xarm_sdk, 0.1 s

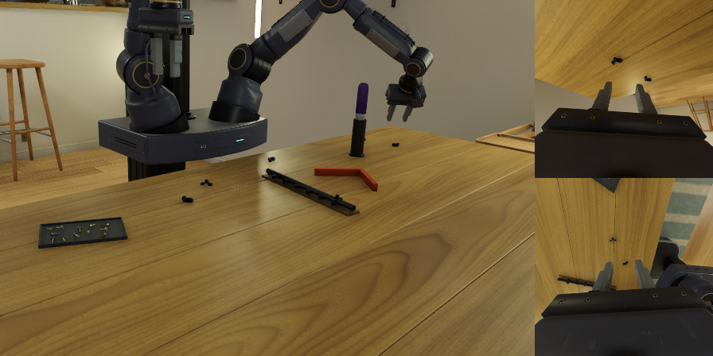R 372 -340 281, 0 0 -100, -99 -17 0, 38. L 442 504 108, -42 39 -82, -69 -73 0, 40. Base. Camera 1264 -976 397, -65 70 -30, 72 69 5
right.set_servo_cartesian([371.6, -339.6, 281.2, 180.0, -0.1, -80.1])
right.set_gripper_position(296)
left.set_servo_cartesian([442.4, 504.3, 107.9, 179.8, 34.7, -43.5])
left.set_gripper_position(312)
base.move(0.0, 0.0, 0.0)

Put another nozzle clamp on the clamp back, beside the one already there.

right.set_servo_cartesian([371.8, -339.5, 281.1, 180.0, -0.1, -80.1])
left.set_servo_cartesian([442.4, 512.9, 93.9, 179.7, 36.8, -35.0])
base.move(0.0, -0.1, 0.0)
